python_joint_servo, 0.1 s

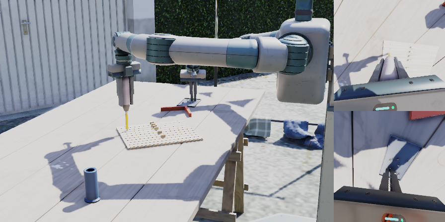R joints 74 52 -84 102 64 -96 127, 611 -403 18, 7 -31 -95, 98 22 0, 5. L joints 95 23 -95 71 -85 88 9, 734 156 136, 0 0 -100, -62 -79 0, 35. Torso joints 620. Base. Camera -41 1696 618, 34 -89 -29, -94 -35 -2
right.servo_j([1.294, 0.914, -1.471, 1.787, 1.119, -1.681, 2.218])
right.gripper.move(0.005)
left.servo_j([1.651, 0.410, -1.660, 1.232, -1.483, 1.539, 0.149])
left.gripper.move(0.035)
torso.move(0.620)
base.move(0.000, 0.000, 0.000)

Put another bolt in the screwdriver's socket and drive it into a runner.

right.servo_j([1.292, 0.914, -1.472, 1.787, 1.118, -1.679, 2.218])
right.gripper.move(0.008)
left.servo_j([1.654, 0.420, -1.659, 1.246, -1.486, 1.537, 0.154])
left.gripper.move(0.000)
